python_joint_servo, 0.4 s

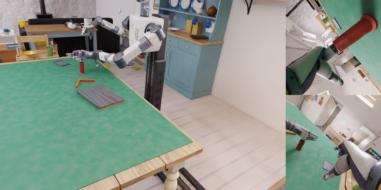R joints -41 50 66 113 103 -64 -36, 378 -521 272, 39 14 -91, 85 31 42, 69, tips 15 -12 123, 15 101 125, 7 43 74, -10 41 66, -21 39 60. L joints 52 -10 -90 72 -32 -46 0, 573 -272 151, 100 -1 -9, 2 100 9, 96, tips 15 12 123, 21 -102 125, 4 -106 125, -13 -106 122, -28 -104 102. Torso joints 696. Base. Camera 1010 1491 733, -49 -74 -46, -85 53 6
right.servo_j([-0.708, 0.867, 1.149, 1.966, 1.789, -1.119, -0.633])
right.gripper.move(0.069)
right.move_thumb(0.015, -0.012, 0.123)
right.move_index(0.015, 0.101, 0.125)
right.move_middle(0.007, 0.043, 0.074)
right.move_ring(-0.010, 0.041, 0.066)
right.move_little(-0.021, 0.039, 0.060)
left.servo_j([0.914, -0.173, -1.578, 1.256, -0.567, -0.801, -0.006])
left.gripper.move(0.096)
left.move_thumb(0.015, 0.012, 0.123)
left.move_index(0.021, -0.102, 0.125)
left.move_middle(0.004, -0.106, 0.125)
left.move_ring(-0.013, -0.106, 0.122)
left.move_little(-0.028, -0.104, 0.102)
torso.move(0.696)
base.move(0.000, 0.000, 0.000)

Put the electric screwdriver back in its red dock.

right.servo_j([-0.708, 0.869, 1.152, 1.966, 1.790, -1.120, -0.631])
right.gripper.move(0.070)
right.move_thumb(0.016, -0.012, 0.123)
right.move_index(0.015, 0.105, 0.124)
right.move_little(-0.022, 0.039, 0.059)
left.servo_j([0.883, -0.156, -1.613, 1.388, -0.563, -0.916, -0.048])
left.move_index(0.021, -0.106, 0.123)
left.move_ring(-0.013, -0.107, 0.122)
torso.move(0.695)
